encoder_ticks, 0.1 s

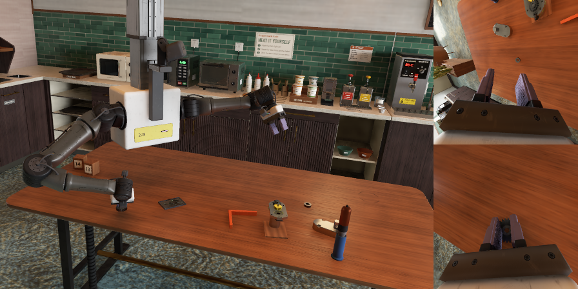R joints 48 63 -85 129 -81 82 -100, 207 -230 62, -67 23 -70, 33 94 0, 19. L joints 101 70 -81 114 72 -88 -33, 527 402 398, 56 15 -82, -79 -21 -58, 43. Torso joints 309. Base. Camera 1601 -834 867, -73 60 -33, 61 79 6
2591,2762,1078,3511,1132,2977,907,19,3200,2848,1126,3345,2862,1051,1673,43,309,0,0,2048

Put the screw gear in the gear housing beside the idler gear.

2591,2762,1078,3512,1132,2977,907,0,3200,2848,1126,3345,2862,1051,1674,43,309,2,-2,2094
